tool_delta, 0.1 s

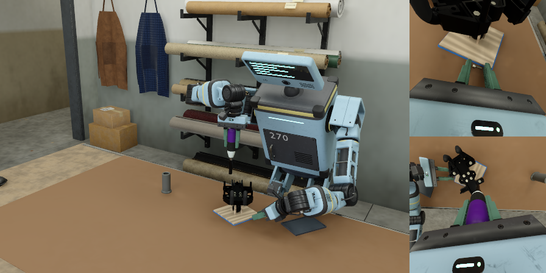R 116 534 1524, -1 100 -2, -95 0 31, 34. L 226 801 1430, -61 59 53, 66 0 76, 28. Base. Camera 822, 0 31 95, 100 -2 0

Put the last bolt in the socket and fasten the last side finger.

R500500499500500500466 L499500505 B500500500
